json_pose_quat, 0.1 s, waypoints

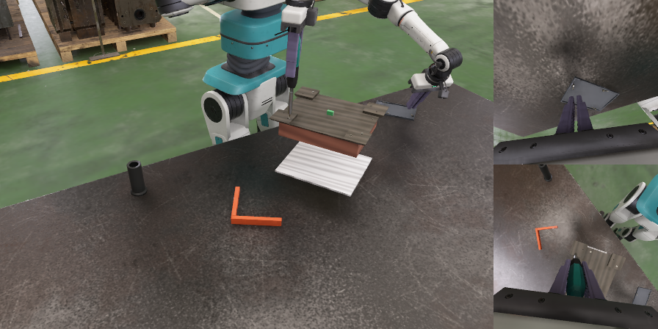R 410 -291 339, -3 -1 -100, -42 91 0, 27. L 515 300 43, -41 29 -87, -59 -81 0, 7. Base. Camera 1045 -1125 802, -56 58 -59, 72 69 0
{"right": {"position": [0.410, -0.291, 0.339], "rotation": [0.016, 0.212, -0.977, 0.003], "gripper": 0.027}, "left": {"position": [0.515, 0.300, 0.043], "rotation": [0.079, -0.919, 0.298, 0.246], "gripper": 0.007}, "base": [0.000, 0.000, 0.000]}

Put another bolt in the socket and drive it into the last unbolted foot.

{"right": {"position": [0.406, -0.292, 0.339], "rotation": [0.015, 0.210, -0.978, 0.003], "gripper": 0.000}, "left": {"gripper": 0.009}}
